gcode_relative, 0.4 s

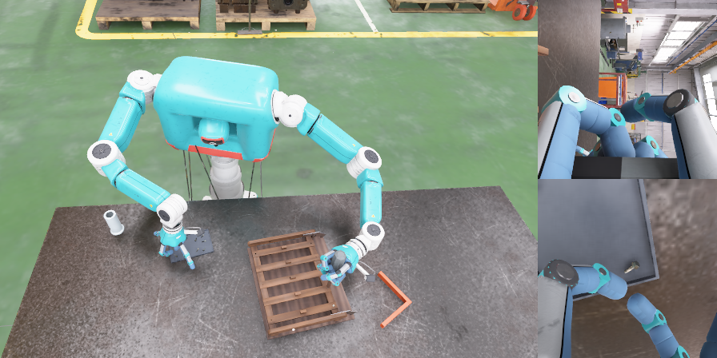R 516 -38 27, 15 -9 -98, 85 -50 17, 6, tips 0 -10 111, 96 0 108, 0 10 111, -94 0 111. L 594 449 193, 77 -64 -2, 46 54 70, 0, tips 0 3 115, 6 0 78, 0 -11 78, -8 0 78. Base. Camera 1047 340 1105, -65 -8 -76, -18 98 4

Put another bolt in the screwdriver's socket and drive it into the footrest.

T1 G91 G1 X0.0 Y0.0 Z0.0 A0.0 B0.0 C0.0 S6.7
T2 G91 G1 X1.5 Y1.0 Z0.1 A0.0 B0.0 C0.0 S3.0
T2 M100 (index) -1.0 0.0 0.0
